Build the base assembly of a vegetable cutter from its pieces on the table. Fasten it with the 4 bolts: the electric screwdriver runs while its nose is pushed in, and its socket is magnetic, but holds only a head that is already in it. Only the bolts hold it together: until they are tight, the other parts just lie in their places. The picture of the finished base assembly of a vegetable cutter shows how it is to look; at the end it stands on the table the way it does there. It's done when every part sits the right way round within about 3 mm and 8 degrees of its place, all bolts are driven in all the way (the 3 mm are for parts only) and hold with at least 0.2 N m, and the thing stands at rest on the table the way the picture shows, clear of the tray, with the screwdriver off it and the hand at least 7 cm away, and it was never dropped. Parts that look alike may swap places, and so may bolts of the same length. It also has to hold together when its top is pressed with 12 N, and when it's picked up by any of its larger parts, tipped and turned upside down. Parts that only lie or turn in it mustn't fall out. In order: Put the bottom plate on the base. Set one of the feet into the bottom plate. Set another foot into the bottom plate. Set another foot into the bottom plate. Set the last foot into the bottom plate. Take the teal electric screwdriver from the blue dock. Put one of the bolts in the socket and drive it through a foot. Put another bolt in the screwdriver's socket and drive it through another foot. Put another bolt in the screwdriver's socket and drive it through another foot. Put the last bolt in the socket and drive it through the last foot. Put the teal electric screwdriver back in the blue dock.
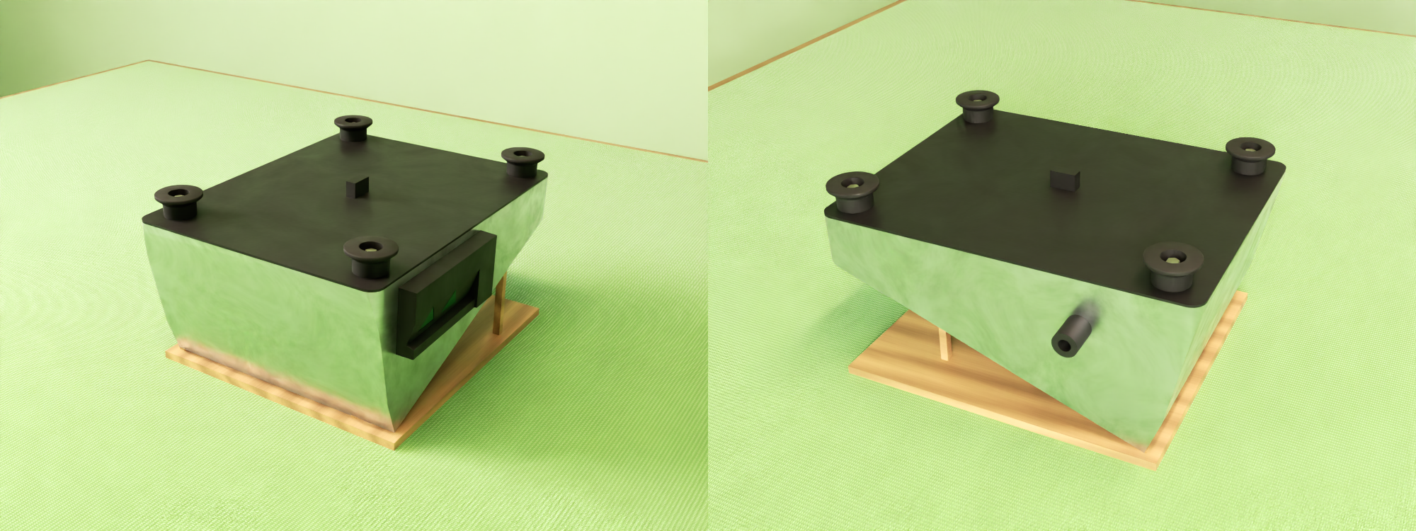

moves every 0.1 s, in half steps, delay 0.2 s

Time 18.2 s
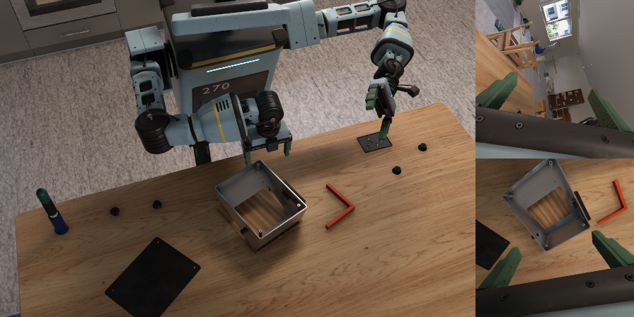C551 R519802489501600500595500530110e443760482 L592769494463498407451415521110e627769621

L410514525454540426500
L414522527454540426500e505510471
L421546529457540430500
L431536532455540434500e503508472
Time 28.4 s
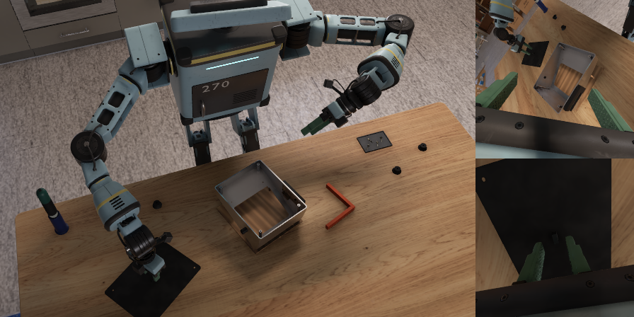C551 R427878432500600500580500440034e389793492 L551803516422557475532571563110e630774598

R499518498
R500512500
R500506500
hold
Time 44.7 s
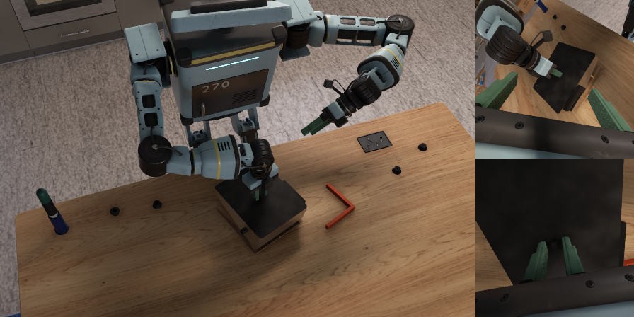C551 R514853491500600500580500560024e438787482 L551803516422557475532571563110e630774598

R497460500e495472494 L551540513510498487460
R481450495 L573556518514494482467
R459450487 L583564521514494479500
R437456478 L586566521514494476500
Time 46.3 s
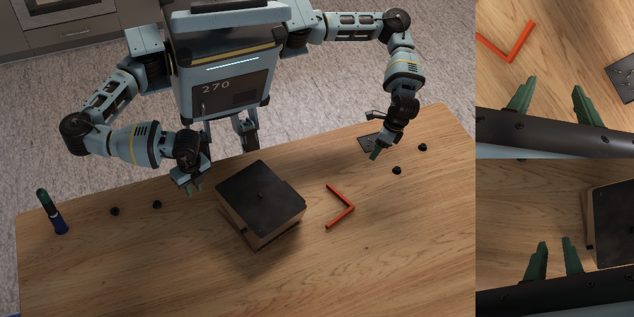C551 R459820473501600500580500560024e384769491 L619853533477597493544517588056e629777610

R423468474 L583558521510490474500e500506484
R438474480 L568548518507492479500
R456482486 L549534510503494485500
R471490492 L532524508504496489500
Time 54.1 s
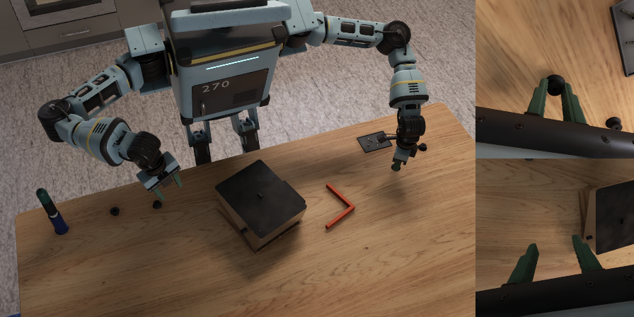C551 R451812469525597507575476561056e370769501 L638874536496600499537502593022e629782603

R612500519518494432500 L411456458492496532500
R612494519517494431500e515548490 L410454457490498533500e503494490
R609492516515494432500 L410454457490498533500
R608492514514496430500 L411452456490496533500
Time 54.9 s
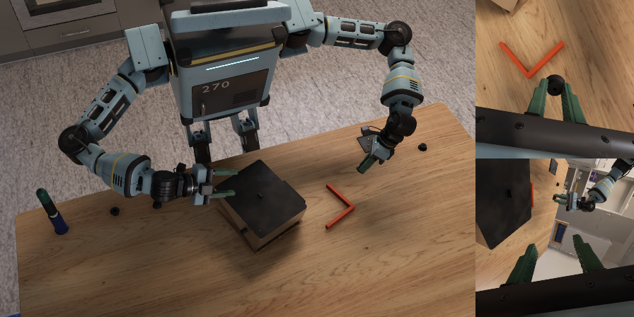C551 R500810475593523530505414552056e382798497 L597853517450585484523531592022e629781598

R534496504503502475500e536568517 L410454457492498532500
R521498504503502485500 L410452457492498532500
R512498503503500490500 L411452458492498532500
L411454458490498533500
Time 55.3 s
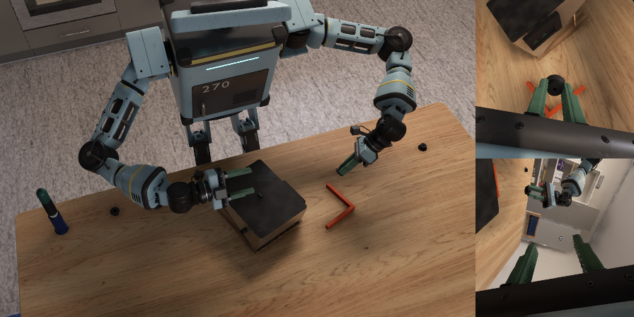C551 R508809476595503530487414549056e389810499 L579843509434572479515540591022e629782594

L412454457492496535500
L414452459493496533500
L414450459492498532500e488522459
L412448457492498532500
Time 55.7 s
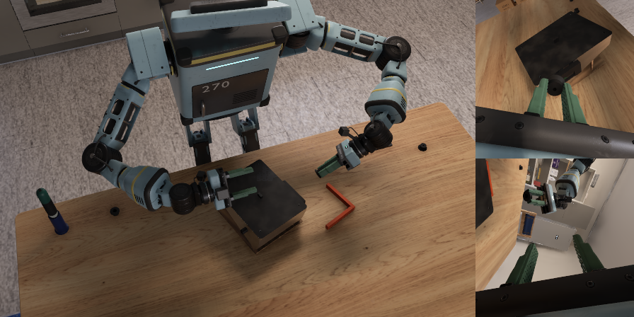C551 R509809476595500530485414548056e391813500 L560833499419552474502547588022e627787586

L414448456492498532500
L415450457492498532500
L416452459493498533500
L418452461493498533500e464542452
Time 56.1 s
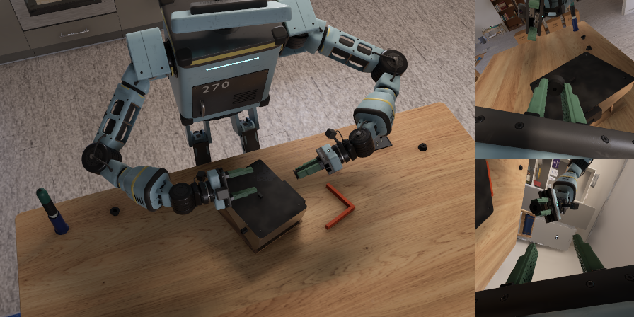C551 R509809476595500530485414548056e391813500 L541822490409530471489550586022e623793577

L430458466492500529500
L449468474493500521500
L465478482497500515500
L474482487497498510500
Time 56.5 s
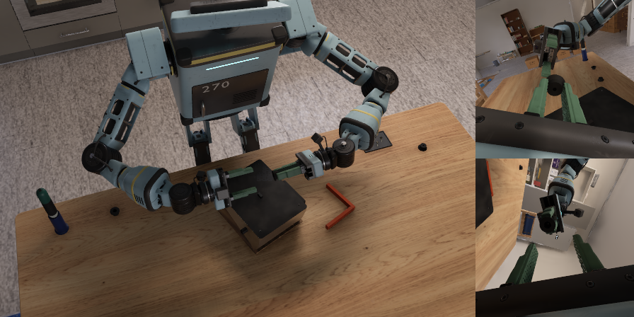C551 R509809476595500530485414548056e391813500 L523812482405506470477551583022e614803565

L484488492499498506500
hold
hold
hold
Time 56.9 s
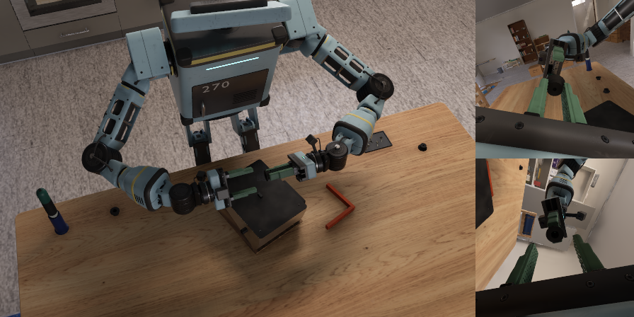C551 R509809476595500530485414548056e391813500 L519809480405501469474550583022e612805563

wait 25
R507500502
R522500508
R536498513
R536498513
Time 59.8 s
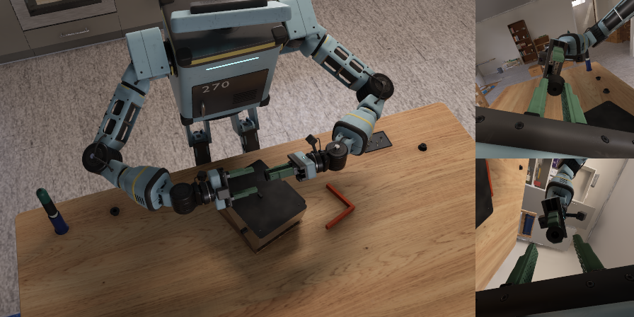C551 R510809477595500530485414548056e392813500 L519809480405501470474550583022e612805563

R530500512
R525500509
R521500507
R514502504
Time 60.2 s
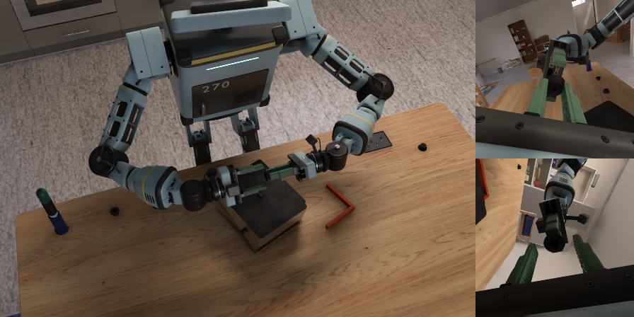C551 R518809479595500530485413548056e397814498 L519809480405501470474550583022e612805563

R510502503
hold
hold
R500500500500500500460
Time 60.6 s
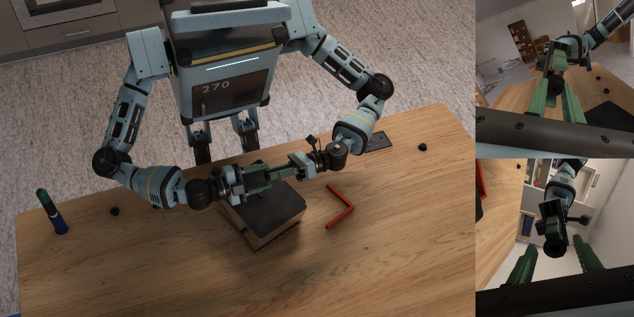C551 R521809480595500530485414548056e399815497 L519809480405501470474550583022e612805563

R500500500500500500460
R500500500500500500460
R500500500500500500461
hold
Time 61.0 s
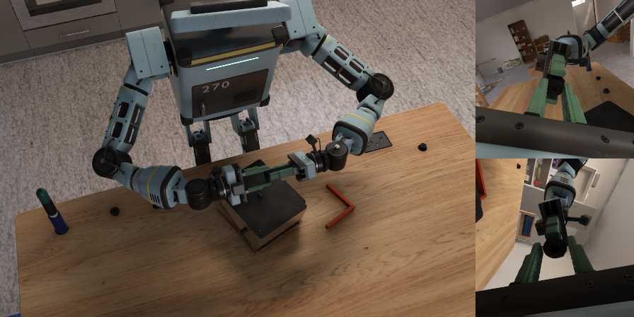C551 R521809480595500530485414548033e399815497 L519809480405501469474550583022e612805563

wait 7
L500500500500500500526
hold
hold
hold
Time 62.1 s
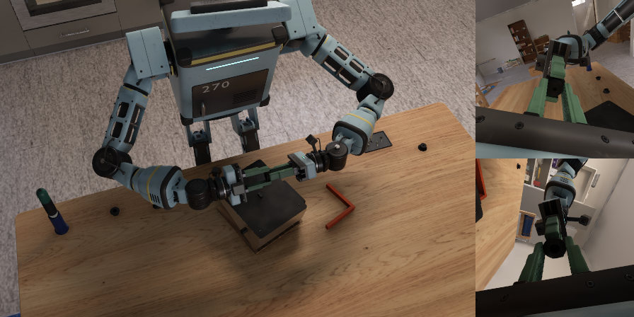C551 R521809480595500530485414548032e399815497 L519809480405501469474550583037e612805563

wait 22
R499500498
R488508492497500510500 L518500506
R474518483492500522500 L541500513
R479532476485500540500 L558502518501500494500
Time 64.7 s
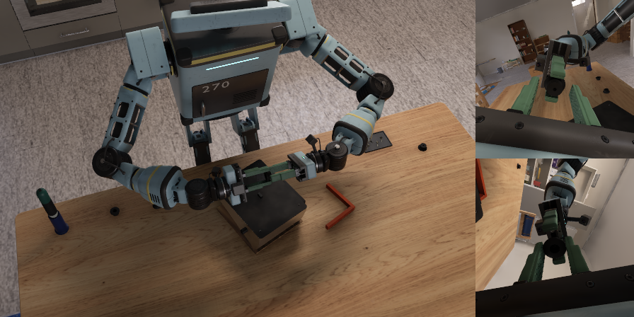C551 R521809480595500530485414548032e399815497 L519809480405501469474550583048e612805563

R492548473482500558500 L563502522504502486500
R498552468479500567500 L577502526511502466500e545418531
R498554466476500570500 L590508530518502445500
R497552467476500570500e560404457 L601506535522500434500
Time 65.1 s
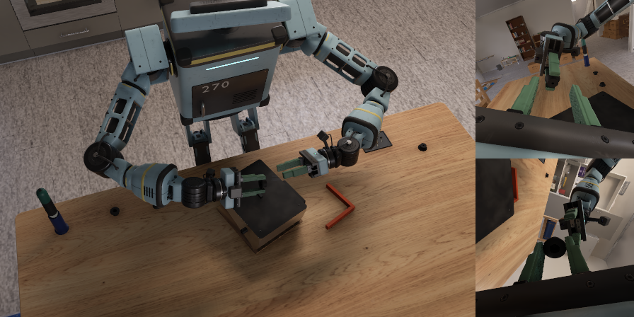C551 R517816476591529529509417555032e397802491 L530809484405506470477550583048e617802569

R497552467476500570500 L605510536524500430500
R495548465476500570500 L609506534523500429500
R493548465478500569500 L609506534524500430500
R492544468478500566500e605446491 L610504536524500430500e501438504
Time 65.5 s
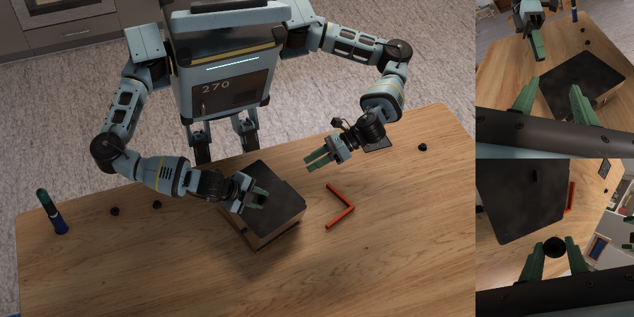C551 R516827468564574520546442568032e409782482 L552811491418551474499543590048e626779576

R493538472480500562500 L613502536524500427500
R494526479483500549500 L610498536524500430500
R494520487489500534500 L603496533523502436500
R498512491493500521500 L581494525517502448500
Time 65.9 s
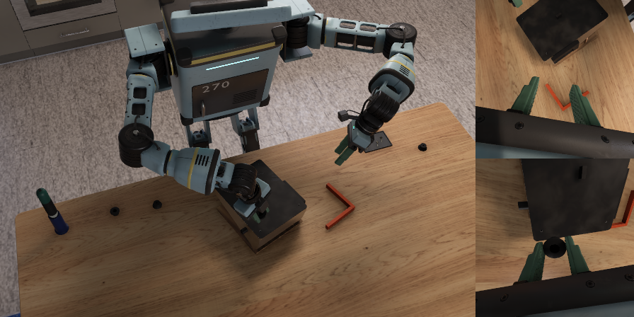C551 R515837461520598506566482573032e431771480 L576812498456589486516523596048e626766579

R499508496497500512500 L555496518511502463500
R499504498498500507500 L533498512509502475500
L521498507506500485500e497486492
Re500496500 L510500503
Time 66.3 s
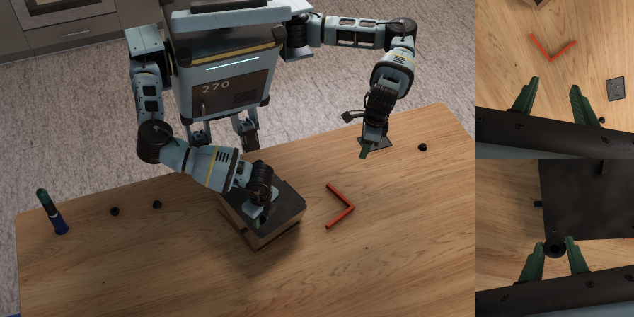C551 R514840458501600500568499574032e441769481 L595811504493600498521504598048e626761577

hold
hold
R500506503
hold
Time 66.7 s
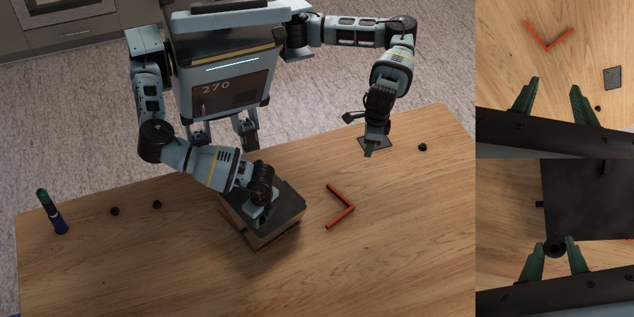C551 R514839458500600499568500574032e442768481 L597810505500600500521500598048e625758577

hold
hold
hold
R500508500
R500526500
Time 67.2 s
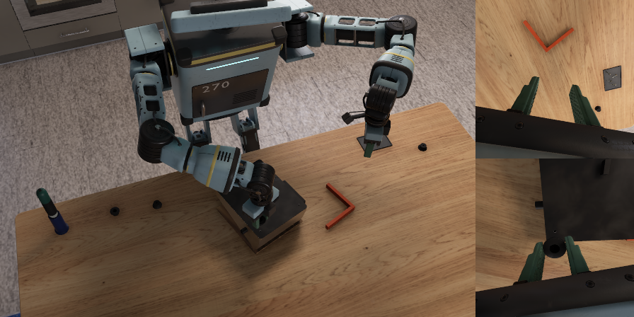C551 R514840458500600500568500574032e442769481 L597810505500600500521500598048e625758577

R501544502
R501546502
R502538499
R500528500
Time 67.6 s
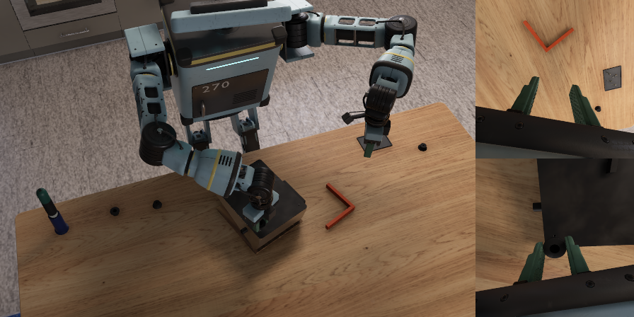C551 R514847459500600500568500574032e442772481 L597810505500600500521500598048e625758577

R500520500
R500514500
R500510500
hold
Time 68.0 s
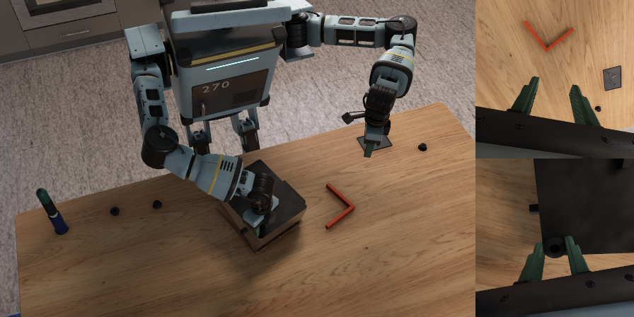C551 R514852458500600500568500574032e443776481 L597810505500600500521500598048e625758577

R500504500500500500518
hold
hold
hold
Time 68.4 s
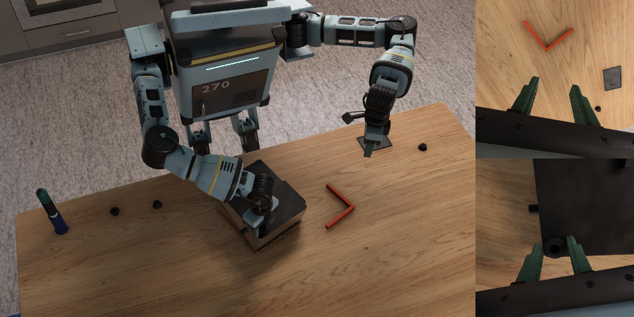C551 R514853459500600500568500574044e443777481 L597810505500600500521500598048e625758577

hold
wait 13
R500490500
R501470502e497478500
R503454500
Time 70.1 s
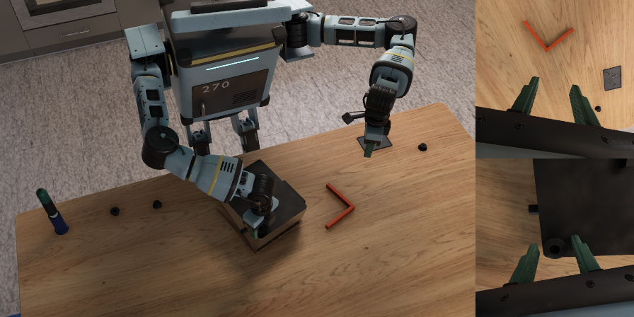C551 R514853459500600500568500574050e443777481 L597810505500600500521500598048e625758577

R500446500
R498452501
R499462498
R500476500
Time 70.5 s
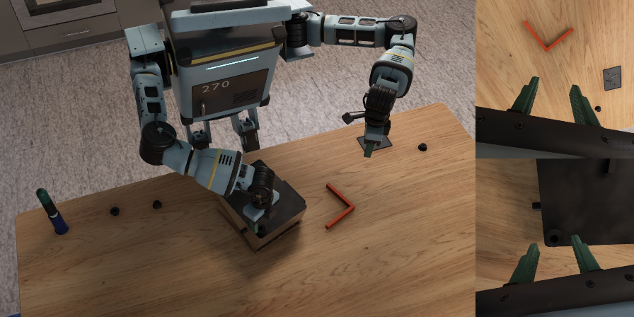C551 R514843459500600499568500574050e442772481 L597811505500600500521500598048e625758577

R502484499
R500490500
R500496500
hold
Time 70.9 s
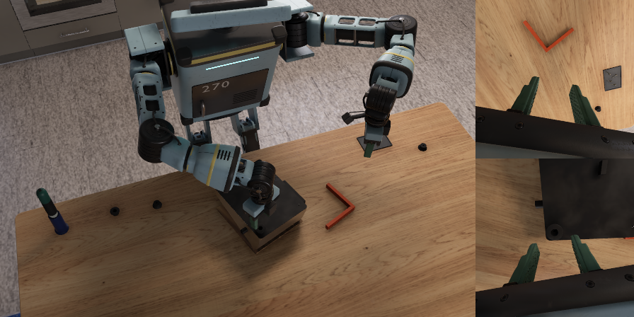C551 R514838458500600499568500574050e442769481 L597810505500600500521500598048e625758577

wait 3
B497503500
B492509500
B485517500
B478524500
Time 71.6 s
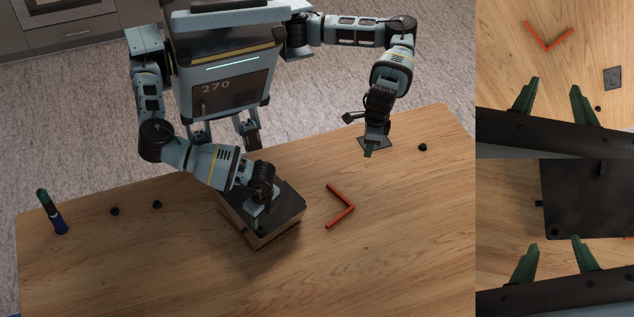C551 R514838459500600500568500574050e442768482 L597810505500600500521500598048e625758577

B473529500
B472531500
B473530500
B476526500
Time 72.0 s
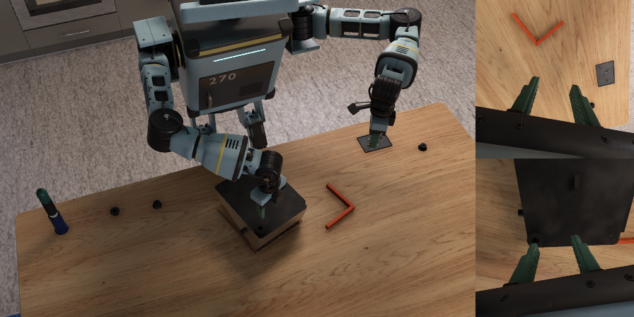C551 R521838470500600500568500574050e448768493 L604810517500600500521500598048e632758588

B481520500
B488513500
B495506500
L498500494502500499500
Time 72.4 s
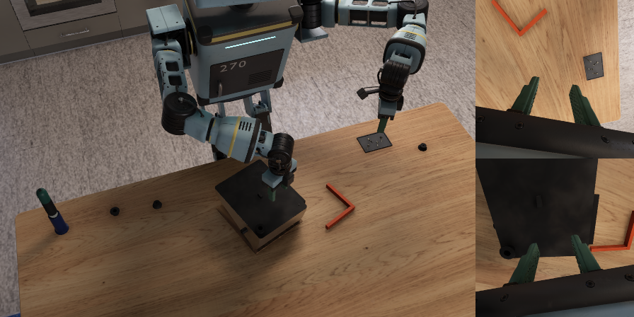C551 R529838484500600499568501574050e456768506 L612810531500600500521500598048e640758602

hold
L499500498
hold
hold
